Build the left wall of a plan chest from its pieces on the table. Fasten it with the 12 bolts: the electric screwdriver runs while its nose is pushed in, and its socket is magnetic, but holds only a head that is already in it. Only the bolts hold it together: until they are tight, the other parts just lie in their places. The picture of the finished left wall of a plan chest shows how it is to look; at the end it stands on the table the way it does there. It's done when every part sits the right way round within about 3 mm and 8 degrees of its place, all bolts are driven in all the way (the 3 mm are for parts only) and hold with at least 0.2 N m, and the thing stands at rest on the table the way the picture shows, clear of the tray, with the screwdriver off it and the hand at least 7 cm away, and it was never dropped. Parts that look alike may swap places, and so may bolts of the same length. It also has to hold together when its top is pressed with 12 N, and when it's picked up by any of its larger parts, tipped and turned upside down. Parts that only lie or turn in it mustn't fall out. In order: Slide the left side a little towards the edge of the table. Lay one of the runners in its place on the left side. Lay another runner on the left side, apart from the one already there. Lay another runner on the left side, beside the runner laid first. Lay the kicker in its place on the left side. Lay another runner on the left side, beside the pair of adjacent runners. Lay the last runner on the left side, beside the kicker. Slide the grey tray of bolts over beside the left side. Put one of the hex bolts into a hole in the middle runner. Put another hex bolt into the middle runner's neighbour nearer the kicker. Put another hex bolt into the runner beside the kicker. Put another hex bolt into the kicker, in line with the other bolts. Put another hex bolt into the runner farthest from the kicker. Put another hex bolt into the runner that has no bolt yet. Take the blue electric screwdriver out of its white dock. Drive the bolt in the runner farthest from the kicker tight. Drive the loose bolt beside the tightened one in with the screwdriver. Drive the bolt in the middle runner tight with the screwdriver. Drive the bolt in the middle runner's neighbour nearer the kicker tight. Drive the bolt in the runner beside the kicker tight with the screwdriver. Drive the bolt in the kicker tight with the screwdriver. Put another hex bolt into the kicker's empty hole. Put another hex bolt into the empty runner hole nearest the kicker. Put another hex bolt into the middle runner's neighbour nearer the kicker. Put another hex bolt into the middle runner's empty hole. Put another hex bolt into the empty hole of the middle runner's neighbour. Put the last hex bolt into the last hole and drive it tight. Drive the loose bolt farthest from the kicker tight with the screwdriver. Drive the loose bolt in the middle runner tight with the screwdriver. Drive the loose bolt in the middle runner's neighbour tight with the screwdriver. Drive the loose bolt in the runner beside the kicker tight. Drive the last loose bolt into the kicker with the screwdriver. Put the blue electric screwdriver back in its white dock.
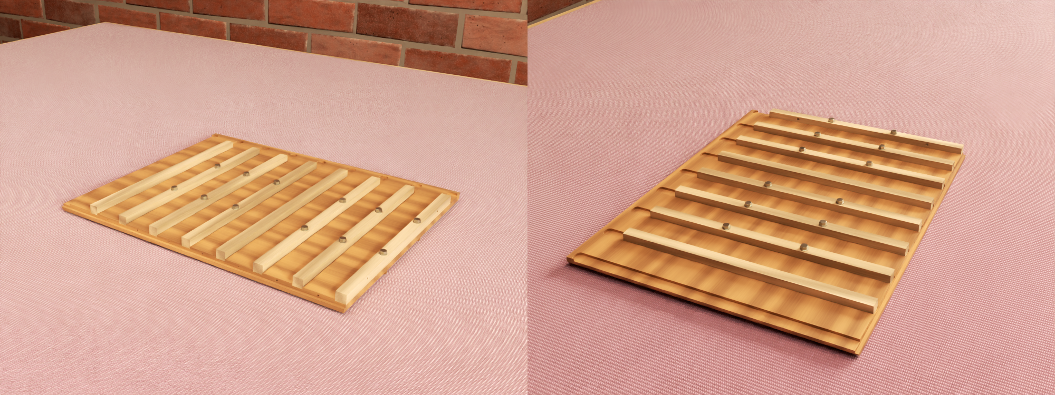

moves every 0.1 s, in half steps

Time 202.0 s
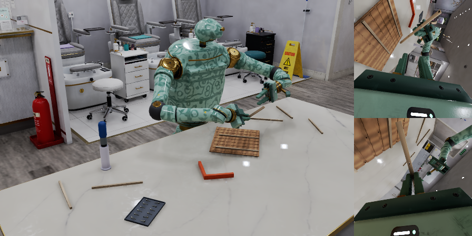C522 R589660655573533560468439573008e478644640 L608648686426535442470406481030e656639788

R488524498431472480500 L569480560530502459500
R490522499433468481500 L569480561528504457500
R490524497433464481500 L571480560528504457500
R490524497434462483500 L574478559530504459500
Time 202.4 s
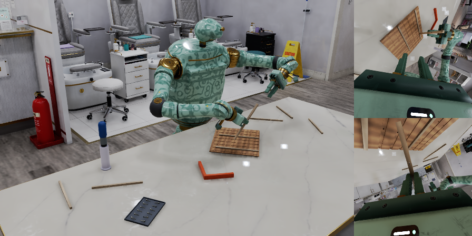C522 R587665654565553555442487580008e479639638 L624644699442567454443426464030e660623795

R490522497436458484500 L578478560532504460500
R490522497440454485500 L581478563530504457500
R489522496442452486500 L580478567530504457500
R489520496443450488500 L577478568532504458500
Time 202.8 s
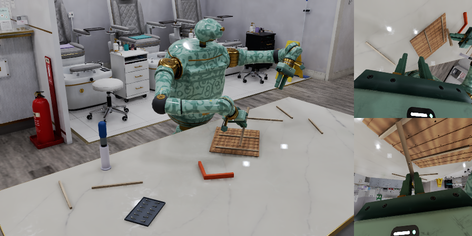C522 R585670653553570547419527552008e483634636 L642639713466590473424457452030e660613797

R489520496445446489500 L575476568532504460500
R490520497449444490500 L576474566531504462500
R491520495450442493500 L569476555527504467500
R487520494451438495500 L556478541522504471500
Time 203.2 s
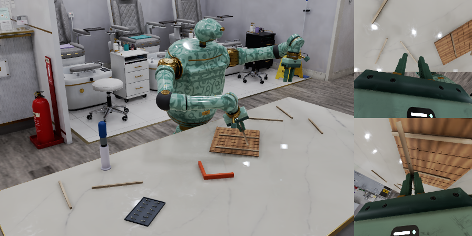C522 R582675652540584538410543499008e487629634 L657634726491599492416488448030e660606798

R487520494455436496500 L537482528517504480500
R487520496459434498500 L521488519511502487500
R487520496463432499500 L510494509
R489520496466432502500 L503498505503500497500
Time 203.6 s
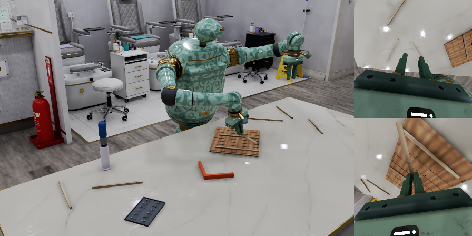C522 R580680651524593527426536443008e493623633 L662632729499600499415499448030e659603798

R489520496469430505500
R487520494471428506500
R487528494475430507500 L498498499
R487538494479436508500
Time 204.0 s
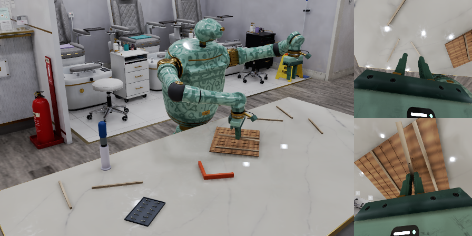C522 R577686649508598516465518408008e501618634 L662632730500600499414499448030e660602797

R493542496487458507500
R496540501495482503500
R497526503
R499510502
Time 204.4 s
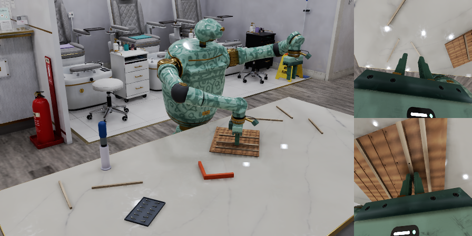C522 R577693649504599513478514403008e505620635 L662632729500600500414499448030e660602797

R502502501
hold
hold
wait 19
R498502499
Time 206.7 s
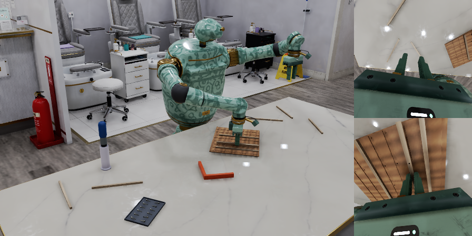C522 R577693649504599513478514403008e505620635 L662632729500600499414499448030e659602797

R500508500
R500510500
R501508503
R502504501
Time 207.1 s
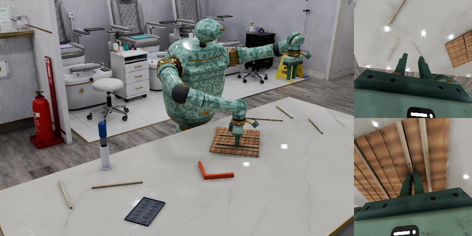C522 R577695649504599513478514403008e506622635 L662632729500600500414499448030e659602797

R501502498
R499502497
R499502497
R499502497
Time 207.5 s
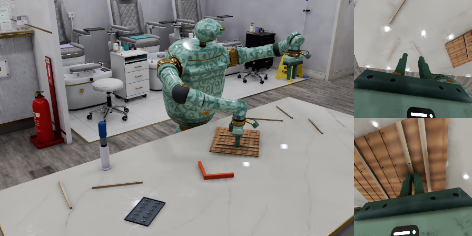C522 R577695649504599513478514403008e506622635 L662632729500600499414499448030e659602797

R499500496
R499500496497500501500
R497500497494500500500
R496502499493500502500
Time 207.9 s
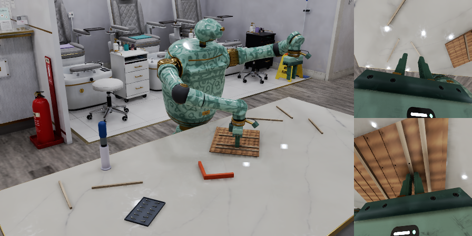C522 R577695649504599511478512403008e506622635 L662632730500600499415499448030e659602797

R501502498493500502500
R503500499493500502500
R504500499493500502500
R502500501491500501500
